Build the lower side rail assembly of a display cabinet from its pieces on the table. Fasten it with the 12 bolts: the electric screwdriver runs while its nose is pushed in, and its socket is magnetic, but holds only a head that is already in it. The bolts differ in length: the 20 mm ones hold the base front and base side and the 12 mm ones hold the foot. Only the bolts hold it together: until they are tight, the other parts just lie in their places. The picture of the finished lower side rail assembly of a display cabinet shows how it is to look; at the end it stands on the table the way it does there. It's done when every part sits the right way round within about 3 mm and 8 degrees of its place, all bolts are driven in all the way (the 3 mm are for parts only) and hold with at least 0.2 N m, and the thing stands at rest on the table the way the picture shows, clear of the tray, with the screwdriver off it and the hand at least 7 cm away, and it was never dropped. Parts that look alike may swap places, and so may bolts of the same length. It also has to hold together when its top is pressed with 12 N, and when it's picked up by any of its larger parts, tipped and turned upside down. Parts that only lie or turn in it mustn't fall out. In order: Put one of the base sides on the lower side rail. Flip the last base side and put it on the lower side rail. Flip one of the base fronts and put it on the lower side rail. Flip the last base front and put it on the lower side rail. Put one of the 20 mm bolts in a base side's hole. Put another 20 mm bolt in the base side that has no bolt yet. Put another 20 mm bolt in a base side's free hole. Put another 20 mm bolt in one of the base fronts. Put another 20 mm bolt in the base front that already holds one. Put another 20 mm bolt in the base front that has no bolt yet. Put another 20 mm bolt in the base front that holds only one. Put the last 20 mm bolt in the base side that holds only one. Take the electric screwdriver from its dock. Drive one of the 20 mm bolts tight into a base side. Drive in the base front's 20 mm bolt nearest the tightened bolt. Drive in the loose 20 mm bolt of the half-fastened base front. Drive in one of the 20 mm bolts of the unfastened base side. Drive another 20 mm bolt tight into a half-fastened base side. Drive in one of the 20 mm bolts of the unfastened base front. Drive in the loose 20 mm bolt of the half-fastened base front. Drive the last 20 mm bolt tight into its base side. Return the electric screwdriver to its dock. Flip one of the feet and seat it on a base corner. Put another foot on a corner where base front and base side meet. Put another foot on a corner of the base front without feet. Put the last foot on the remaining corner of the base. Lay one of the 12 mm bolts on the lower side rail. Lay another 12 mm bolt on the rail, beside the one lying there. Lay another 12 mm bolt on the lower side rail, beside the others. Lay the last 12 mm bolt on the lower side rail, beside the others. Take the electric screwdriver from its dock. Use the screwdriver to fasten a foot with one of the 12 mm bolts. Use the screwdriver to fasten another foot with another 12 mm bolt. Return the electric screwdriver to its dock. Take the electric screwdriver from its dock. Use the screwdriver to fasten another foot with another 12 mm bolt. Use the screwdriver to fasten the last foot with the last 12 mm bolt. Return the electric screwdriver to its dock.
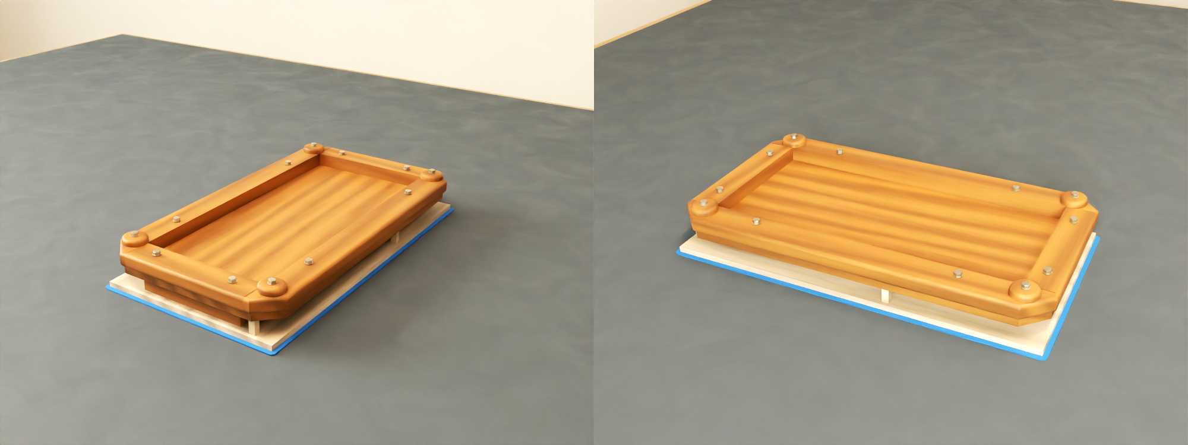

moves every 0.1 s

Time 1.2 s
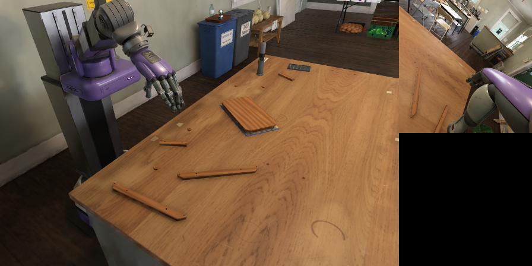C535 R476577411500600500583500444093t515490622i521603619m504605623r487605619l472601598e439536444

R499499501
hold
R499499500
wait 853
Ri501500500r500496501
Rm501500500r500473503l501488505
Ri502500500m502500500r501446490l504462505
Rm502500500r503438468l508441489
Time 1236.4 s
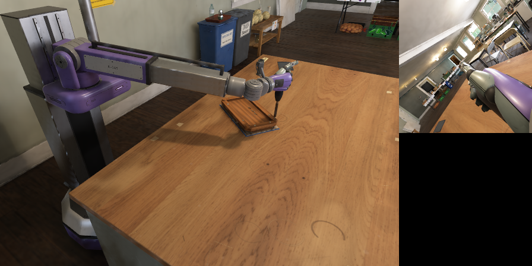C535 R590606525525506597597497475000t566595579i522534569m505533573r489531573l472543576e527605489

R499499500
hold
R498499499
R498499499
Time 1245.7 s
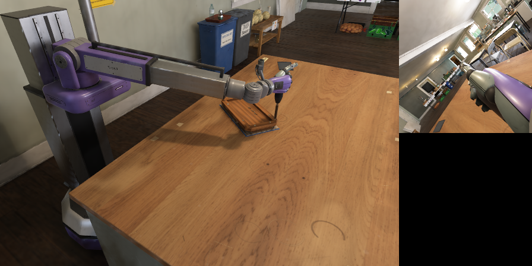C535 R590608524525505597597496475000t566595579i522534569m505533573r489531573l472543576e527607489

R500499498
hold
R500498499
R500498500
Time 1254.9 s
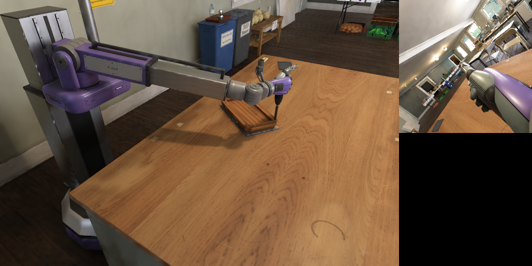C535 R591611524525506597597496475000t566595579i522533568m505533572r489531573l472543576e527609489

hold
hold
hold
hold
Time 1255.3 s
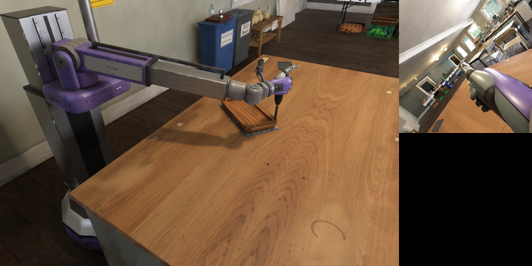C535 R591611524525506597597496475000t566595579i522533568m505533572r489531573l472543576e527609489

hold
hold
hold
hold
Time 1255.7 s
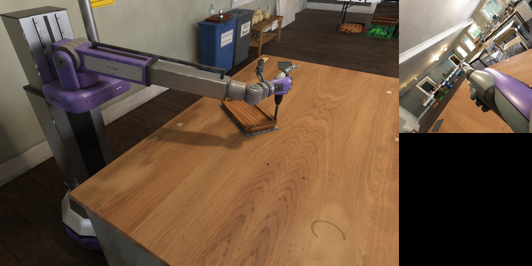C535 R591611524525506597597496475000t566595579i522533568m505533572r489531573l472543576e527609489

hold
hold
hold
hold
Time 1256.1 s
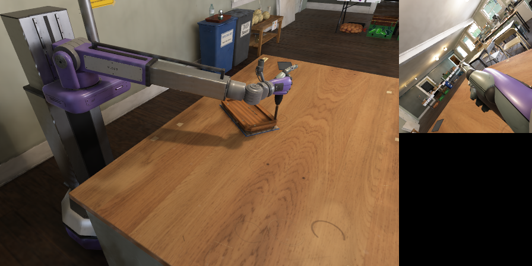C535 R591611524525506597597496475000t566595579i522533568m505533572r489531573l472543576e527609489

hold
hold
hold
hold
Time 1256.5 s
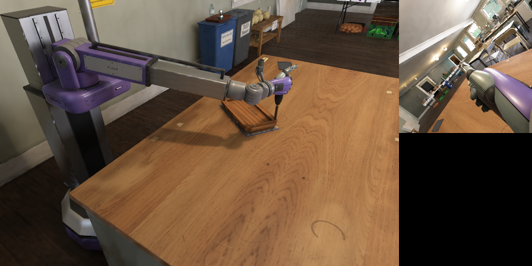C535 R591611524525506597597496475000t566595579i522533568m505533572r489531573l472543576e527609489

hold
hold
hold
hold
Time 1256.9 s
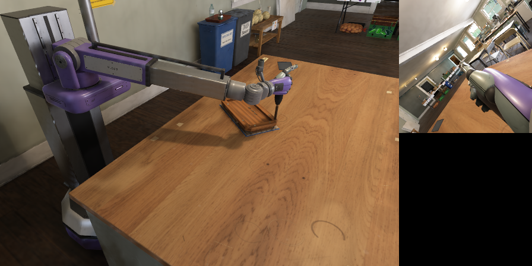C535 R591611524525506597597496475000t566595579i522533568m505533572r489531573l472543576e527609489

hold
hold
hold
hold
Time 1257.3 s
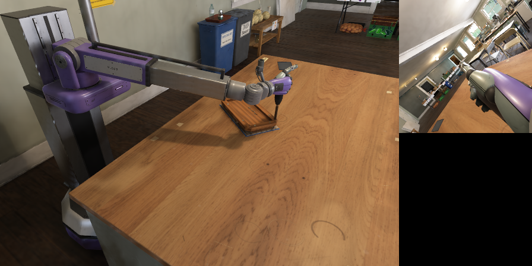C535 R591611524525506597597496475000t566595579i522533568m505533572r489531573l472543576e527609489

hold
hold
hold
hold
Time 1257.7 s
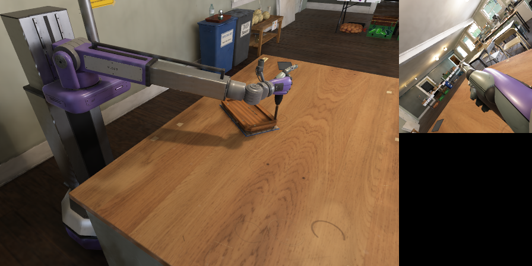C535 R591611524525506597597496475000t566595579i522533568m505533572r489531573l472543576e527609489

hold
hold
hold
hold
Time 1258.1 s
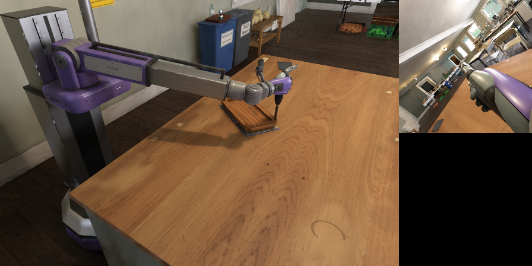C535 R591611524525506597597496475000t566595579i522533568m505533572r489531573l472543576e527609489

hold
hold
hold
hold
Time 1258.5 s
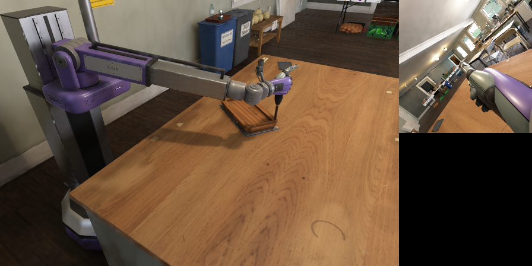C535 R591611524525506597597496475000t566595579i522533568m505533572r489531573l472543576e527609489

hold
hold
hold
hold
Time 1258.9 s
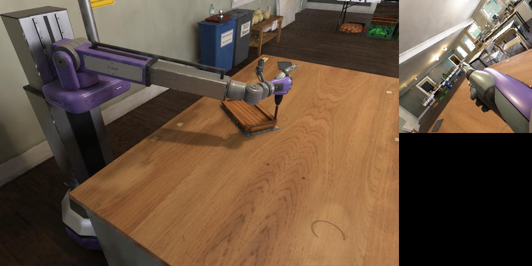C535 R591611524525506597597496475000t566595579i522533568m505533572r489531573l472543576e527609489

hold
hold
hold
hold
